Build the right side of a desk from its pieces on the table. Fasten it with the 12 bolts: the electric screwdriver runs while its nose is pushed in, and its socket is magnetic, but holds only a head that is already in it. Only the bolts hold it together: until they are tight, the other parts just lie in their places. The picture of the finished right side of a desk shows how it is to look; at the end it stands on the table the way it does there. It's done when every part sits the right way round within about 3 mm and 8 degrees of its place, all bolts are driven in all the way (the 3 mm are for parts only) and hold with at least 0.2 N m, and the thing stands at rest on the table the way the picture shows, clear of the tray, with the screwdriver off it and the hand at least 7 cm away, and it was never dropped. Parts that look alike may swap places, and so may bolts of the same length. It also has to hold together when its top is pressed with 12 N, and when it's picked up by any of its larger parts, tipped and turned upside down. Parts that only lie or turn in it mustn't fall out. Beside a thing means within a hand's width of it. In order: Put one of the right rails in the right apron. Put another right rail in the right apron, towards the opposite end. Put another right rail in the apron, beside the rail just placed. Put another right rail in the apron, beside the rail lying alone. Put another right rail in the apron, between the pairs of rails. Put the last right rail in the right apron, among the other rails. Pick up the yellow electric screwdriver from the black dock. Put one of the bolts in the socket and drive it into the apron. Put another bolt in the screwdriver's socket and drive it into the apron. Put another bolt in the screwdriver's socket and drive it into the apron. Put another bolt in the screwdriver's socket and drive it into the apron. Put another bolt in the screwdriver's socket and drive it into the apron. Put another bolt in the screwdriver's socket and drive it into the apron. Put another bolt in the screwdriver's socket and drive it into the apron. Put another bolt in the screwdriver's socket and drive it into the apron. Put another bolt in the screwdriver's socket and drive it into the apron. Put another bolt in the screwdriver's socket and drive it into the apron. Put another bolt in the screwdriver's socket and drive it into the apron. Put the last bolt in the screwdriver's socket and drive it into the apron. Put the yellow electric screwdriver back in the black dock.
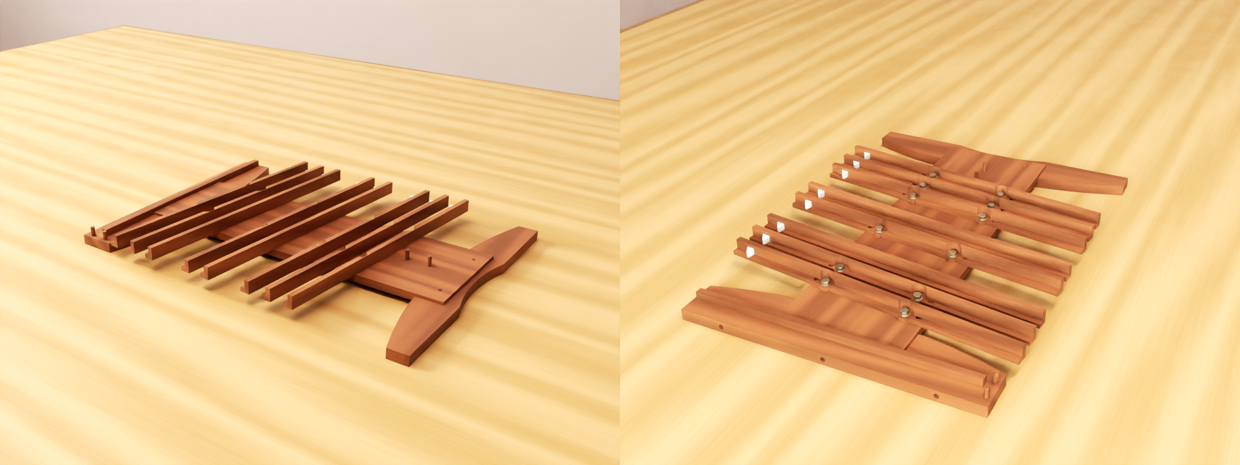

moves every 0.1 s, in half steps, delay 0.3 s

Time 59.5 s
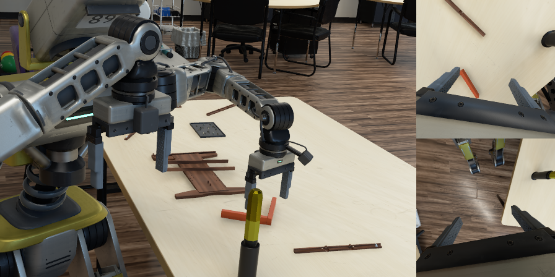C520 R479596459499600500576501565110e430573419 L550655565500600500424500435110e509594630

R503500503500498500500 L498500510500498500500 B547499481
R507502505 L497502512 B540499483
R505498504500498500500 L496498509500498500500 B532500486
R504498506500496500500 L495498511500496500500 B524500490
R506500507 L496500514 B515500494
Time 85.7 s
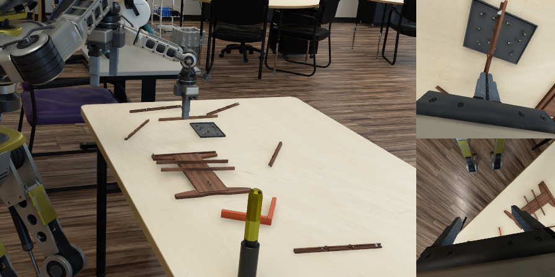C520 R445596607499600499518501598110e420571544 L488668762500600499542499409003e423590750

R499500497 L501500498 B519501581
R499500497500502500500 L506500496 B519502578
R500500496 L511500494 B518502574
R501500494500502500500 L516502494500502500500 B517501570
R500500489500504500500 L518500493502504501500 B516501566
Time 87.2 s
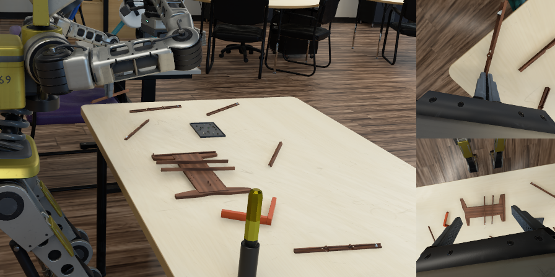C520 R469596659500600499458501591110e490572598 L413668811500600499587500451003e364591763

R506500485500506500500 L531500494500506500500 B528500499
R507502494 L520502498 B543500499
B551500499
B551500500
B544500500
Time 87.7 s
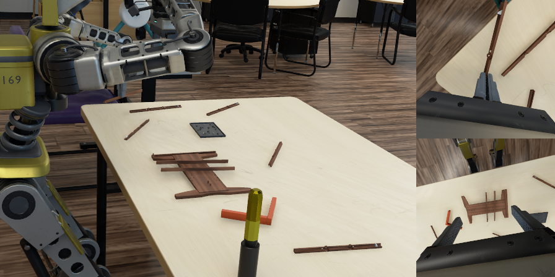C520 R477596658500600499462501593110e498572597 L428668812500600500585500447003e375591766

B531500500
B514500500
hold
hold
hold
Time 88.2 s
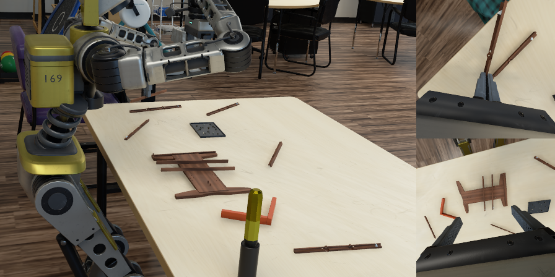C520 R499596667499600499462501593110e520572606 L451668821500600500585500447003e398591775

hold
hold
hold
hold
hold
hold
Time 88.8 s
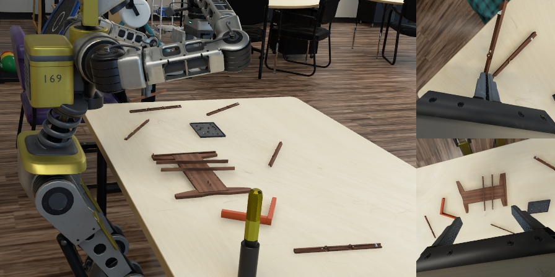C520 R498596667500600499462501593110e520572606 L450668821500600500585500447003e398591775

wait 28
R501498498 L501500498
R503492493 L503500488500502500500
R505482483e496478479 L508498475500504500500
R511468470e491456459 L516496452500506500500
R514460462e487448449 L523496431500508500500
R513460464e484452452 L527498416500510500500
R513468471e484462461 L528500410498512499500
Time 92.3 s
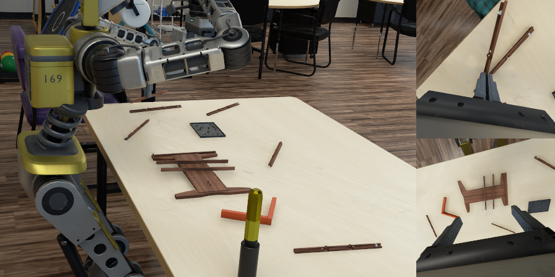C520 R499593664500600499462501593110e520570604 L451668817500600500583500445003e397591775

R507480483 L529498406497512501500
R503492493e492484488 L529498406499512502500
L532500405500512500500
L531500402498512499500
L531498402498512499500
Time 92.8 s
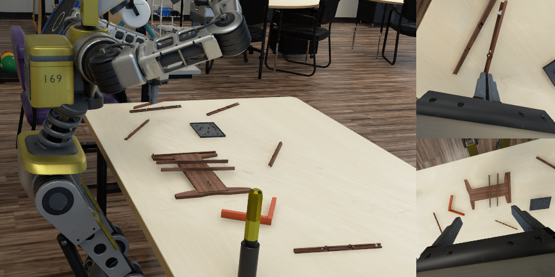C520 R502585657500600499462501593110e517560593 L459667793500600500577500437003e393590774

L533498403500514500500
L531498402499514502500
L529500402497512501500e549498503
L530500404498512499500
L530498404500512500500
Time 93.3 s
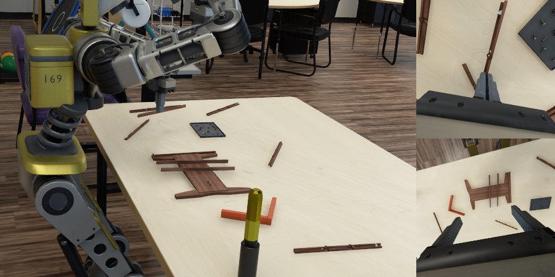C520 R502585657500600499462501593110e516558592 L468667767500600500569500428003e398591775

L529498402500512500500
L531498402500512500500
R500500500 L531500402500512500500e582504485
L533500403498514499500
L533498403498514499500
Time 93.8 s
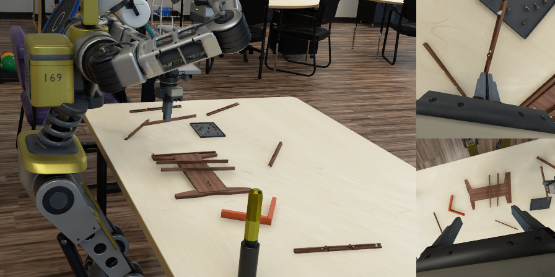C520 R502585657500600499462501593110e516558592 L476667741500600500561500421003e413592775

L531498402499512502500e590508467
L531496402500512500500
L530496404500512500500
L531498402498512499500
L531502402498512499500
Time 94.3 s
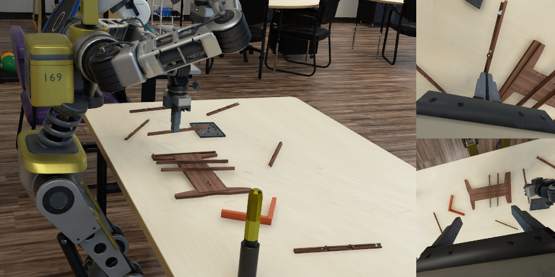C520 R502586657500600499462501593110e517558592 L485667715499600500551501414003e437594769

L533498403498512499500e576504430
L533496403500512500500
L533494403500512500500
L530494404498514499500
L532494405498514499500
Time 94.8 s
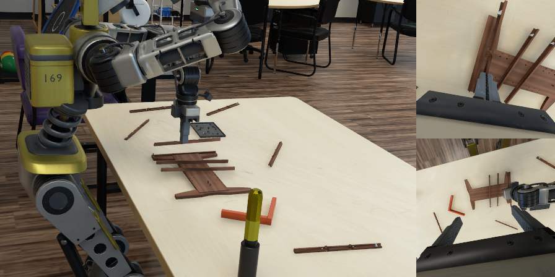C520 R502585657500600499462501593110e516558592 L494666688499600500541500409003e459597753

L532498405500512500500
L530498404500512500500
L527500407498512499500
L523508421498510499500
L519518436499508497500
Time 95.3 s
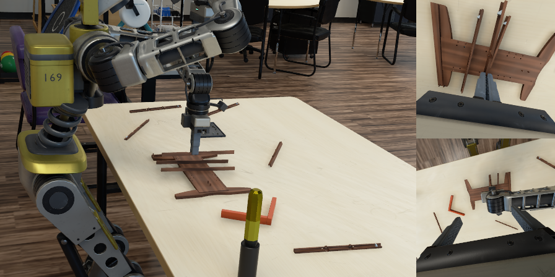C520 R502585657500600499462501593110e516558592 L502665662498600500529501404003e474598731

L513526460
L508528482498502499500
L502524494
L501516498
L500508500
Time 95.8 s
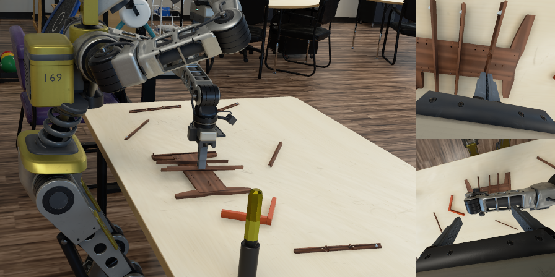C520 R502585657500600499462501593110e516558592 L507668646499600500523500403003e479601711

hold
hold
L500500500
hold
hold
hold
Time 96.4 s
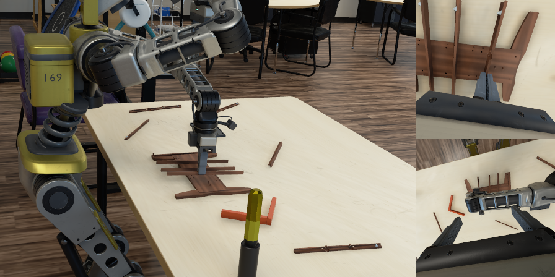C520 R502585657500600499462501593110e516558592 L507672645499600499522499402003e479603710

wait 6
L503504499
L503508499500502500500
L503512499
L503516499
L503518499
L500514500501500498500
L500510500
L500508500
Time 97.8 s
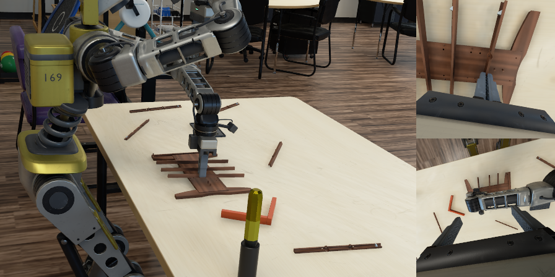C520 R502585657500600499462501593110e516558592 L508674645498600499521499402003e479605709

L500506500
hold
hold
hold
hold
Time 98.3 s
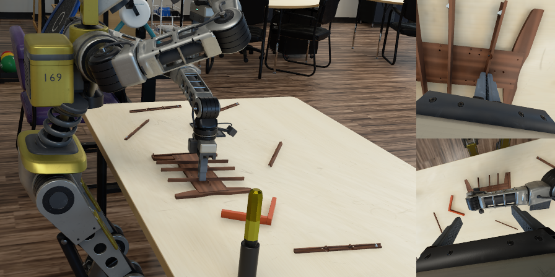C520 R502585657500600499462501593110e516558592 L508677645500600499521499402003e479606709

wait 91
R502502501500502500460 L500504500500500500515
R508506506502508501460 L500504500500500500506
R519514511503520499462e493492491
R533524519505534498500e487480484
R543534527509546499500e490482487 L500496500
R552542535511556500500 L500492500
R560550539513562501500 L500484500
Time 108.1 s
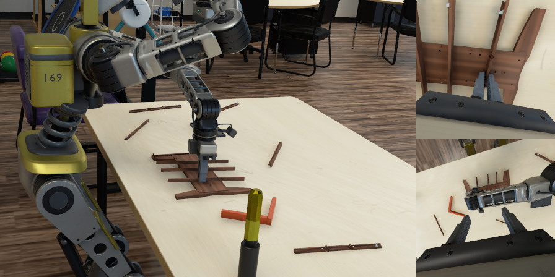C520 R504587658500600500469500595065e516558592 L508677645499600499521500402008e479606709

R561554541513562501500 L499470502
R561558541513562501500 L497460507
R561564539514562504500 L491458522
R563570536515564506500 L484466541
R565572537515564506500 L475482563
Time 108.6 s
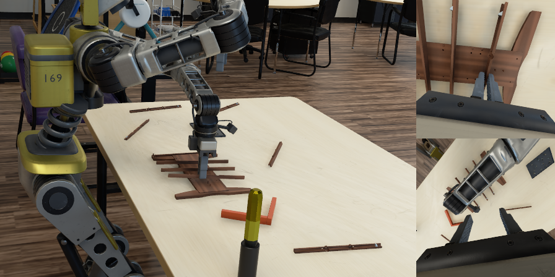C520 R518599667501600509520491598060e517559592 L508674645499600499521499402008e479604710

R566572539515562506500 L467494582501500503500
R563576540514560508500 L465498592
R561580539515562511500 L467498588
R561586539515562511500 L473498573
R563590536517562512500 L480498552
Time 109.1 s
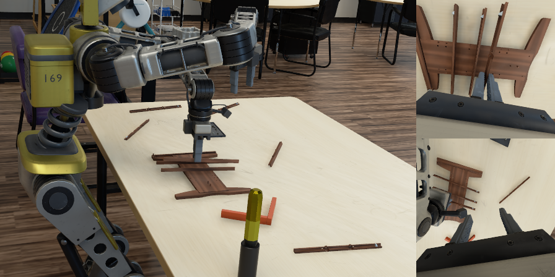C520 R535617678504598519572484568060e520568596 L503666658499600499521499402008e476600725

R564594534516560513500 L490500528
R562598533515558515500 L497500512
R556600533517556516500 L498500504
R548596529516552513500
R537582525511540509500
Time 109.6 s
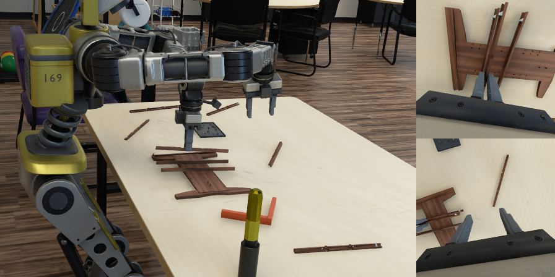C520 R552640688507596528598489516060e522582605 L496666675499600499521500402008e469598741

R524564519508526508500
R510540511505512504500
R503520503
R501508503
hold
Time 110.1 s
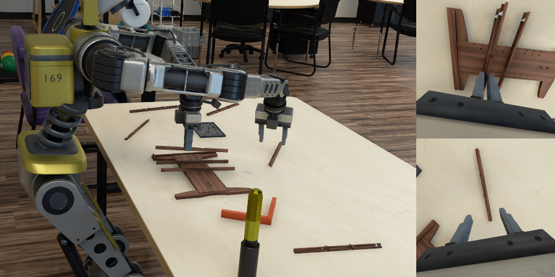C520 R564663695509593535597501474060e520597616 L496666675499600500521500402008e469598741

hold
hold
hold
hold
hold
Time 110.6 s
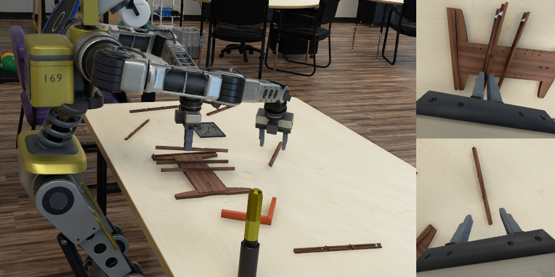C520 R564666696509593536596501473060e519599618 L496666675499600500521500402008e469598741

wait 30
R500500500500502500464
R500506500
R501514498500500500500
R502528496
R504540495
R504546495
R503542497
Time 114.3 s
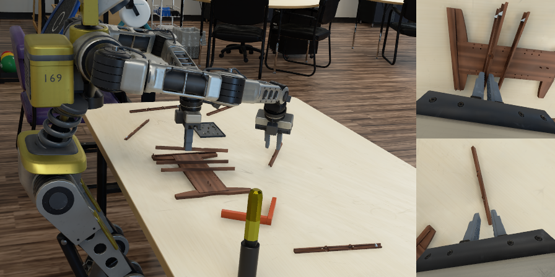C520 R565667695509593536596501473024e519600618 L496666675499600500521500402008e469598741

R501532498
R500522500
R499512502501498498500
hold
R500502500500500500500
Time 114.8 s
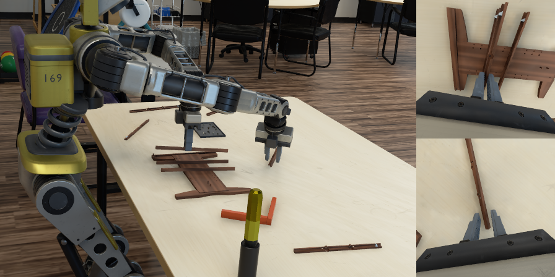C520 R565678694509593536596502473024e517606620 L496666675499600500521500402008e469598741

R500500500500500500476
hold
R500500500
hold
hold
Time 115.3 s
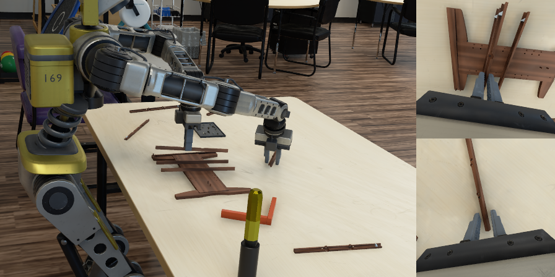C520 R565680695509593537596501474010e516607621 L496666675499600500521500402008e469598741

R498502499
hold
hold
hold
hold
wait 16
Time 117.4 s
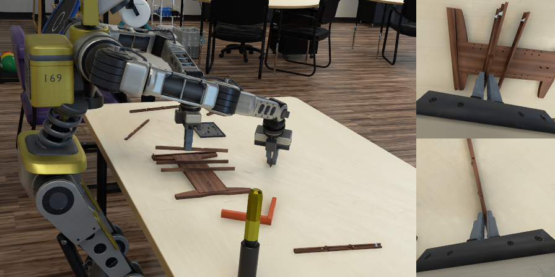C520 R565680695509593537596501474007e516607621 L496666675499600500521500402008e469598741

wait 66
L500502504
L499504513
L496506524e490494518
L493510532
L493514536
L493518536
L495520526
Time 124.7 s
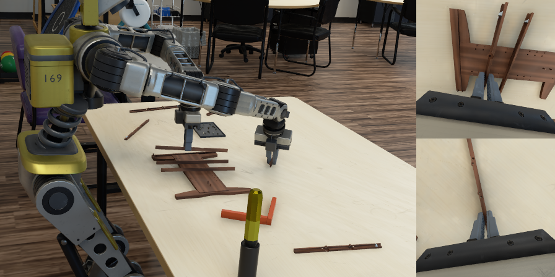C520 R565680695509593537596501474007e517607620 L496667678499600500521500402008e468598743

L497520516
L499518508
L501512503
L501506498
hold
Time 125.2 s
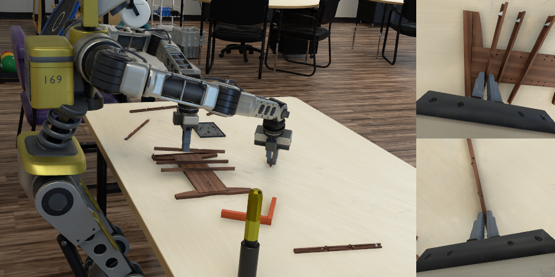C520 R565680695509593537596501474007e517607620 L494671686499600499521500402008e463599749

hold
L500500500
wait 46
L500502500
L500504500
L501508498
L501512498
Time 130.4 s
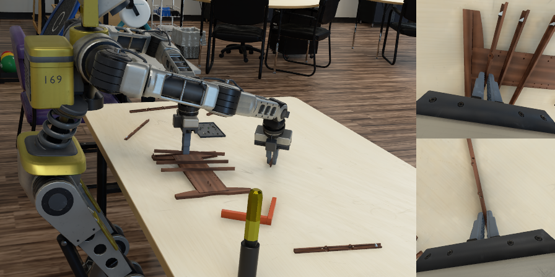C520 R565680695509593537596501474007e517607620 L494673686499600500521500402008e463600748

L499514497
L500514500
L500510500
L499508502
hold
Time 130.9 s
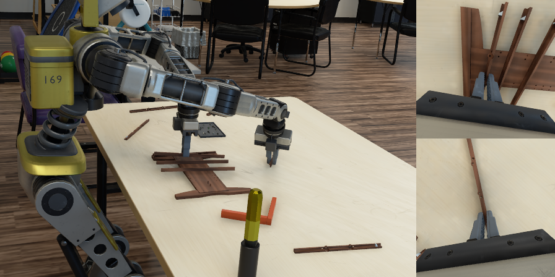C520 R565680695509593537596501474007e517607620 L494675685498600499521500402008e463602748

L500504500
L500502500
hold
hold
hold
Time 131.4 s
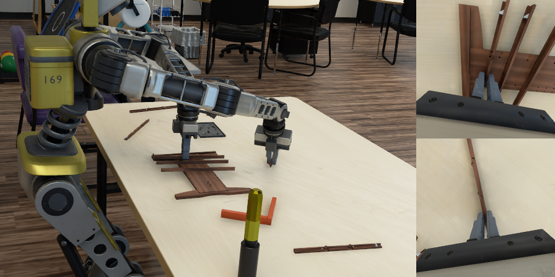C520 R565680695509593537596501474007e517607620 L494677685499600500521500402008e463603748

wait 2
L500494500
L500484500
L501470503
L501460507
L504460526
L506466546
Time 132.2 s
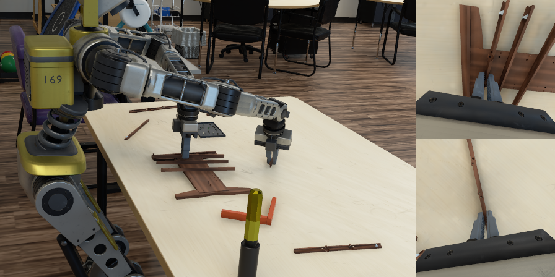C520 R565680695509593537596501474007e517607620 L494676685499600499521500402008e463602748

L510480572
L514492589
L515498596e451484542
L512502588
L510504563
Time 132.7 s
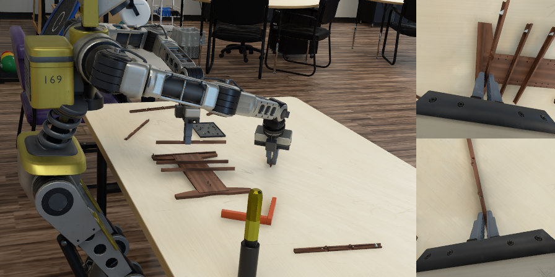C520 R565680695509593537596501474007e517607620 L495667695499600500521500402008e458596755

R500502500 L506504537
L504500517
L502500505
hold
hold
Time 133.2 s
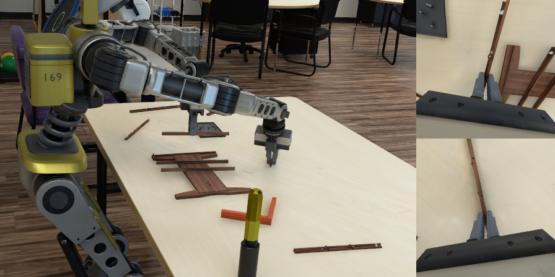C520 R565680695509593537596501474007e516607621 L498667714498600499521500402008e448594763

hold
hold
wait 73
L500500496
L498500488
L495500476502500501500
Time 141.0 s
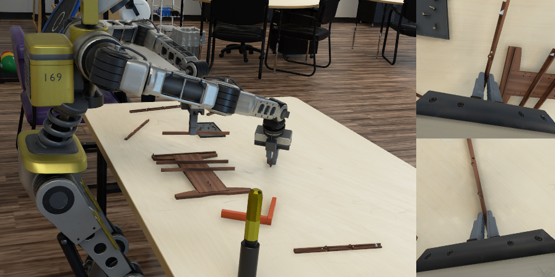C520 R565680695509593537596501474007e516607621 L498667715499600500521500402008e448594763

L495500465
L494502454503500503500
L491502446
L488502441501500503500
L488502441501500503500
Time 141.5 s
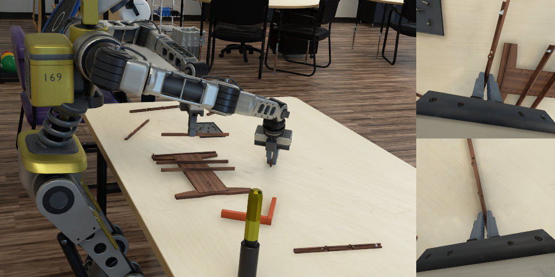C520 R565680695509593537596501474007e516607621 L498667710498600500521501402008e450595761

L490504441503500503500
L491504444503500503500
L493508451
L495512461501500503500e525504472
L496518474
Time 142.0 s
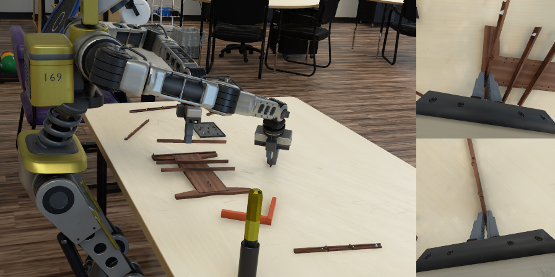C520 R565680695509593537596501474007e516607621 L495668695495600503521504402008e460597753

L497520486
L499518493
L499514497
hold
hold
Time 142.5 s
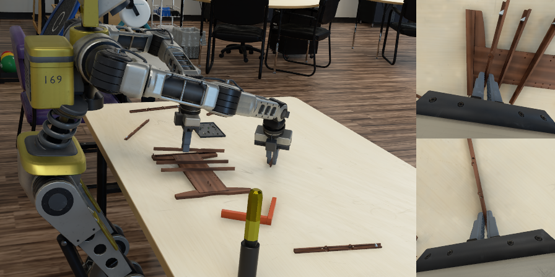C520 R565680695509593537596501474007e517607620 L494672686494600504521505402008e465599746

hold
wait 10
L500502500
L500504500
L501508498
L501510498
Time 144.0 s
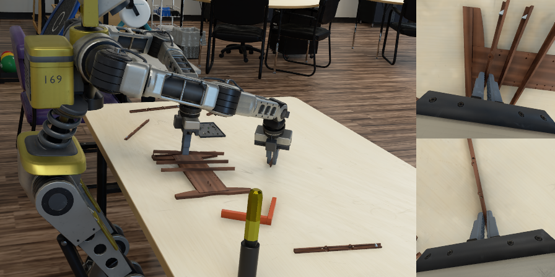C520 R565680695509593537596501474007e517607620 L494673686494600504521505402008e465600746

L501512498
L502514501
L502512501
L500506500
hold
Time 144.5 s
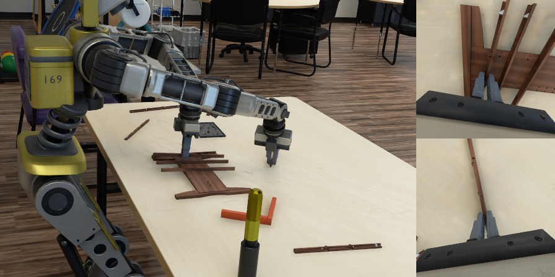C520 R565680695509593537596501474007e517607620 L494676685494600504521505402008e466601745

L500502500
hold
hold
hold
hold
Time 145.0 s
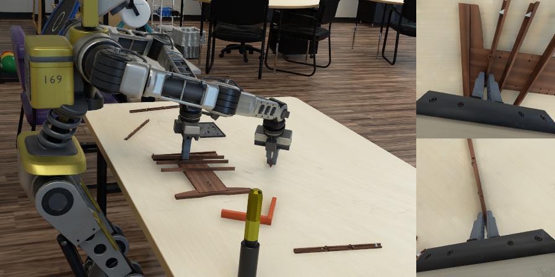C520 R565680695509593537596501474007e517607620 L494677685494600504521505402008e465602745

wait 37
L500500500500500500507
R500496500
R499488502
R499470502
R500454500
R503452499 L500498500
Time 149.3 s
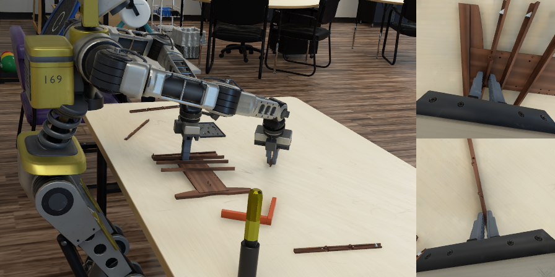C520 R565679695509593537596501474007e517607620 L494677685494600504521505402015e465602745

R502462501499500502500 L500494500
R502476501 L500486500
R500488500 L500474500
L500464500
L500456500
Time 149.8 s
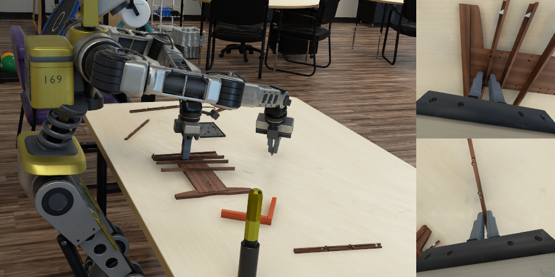C520 R565669695509593536596501474007e519602618 L494676685494600504521505402015e465602745

L500462500
L500472500
L499486502
L500494500
hold
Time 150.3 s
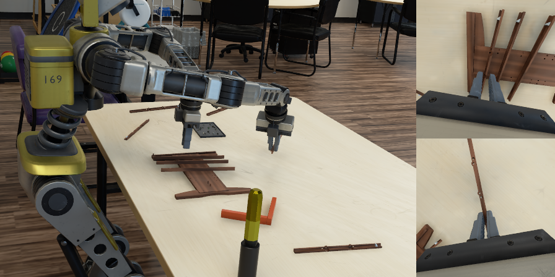C520 R565668695508593536596502474007e519601617 L494667685494600504521505402015e465597746

hold
hold
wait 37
L500500500500500500529
R496496498504502502500 L502498501499504497500
R491492496509504508500 L504492502498512495500
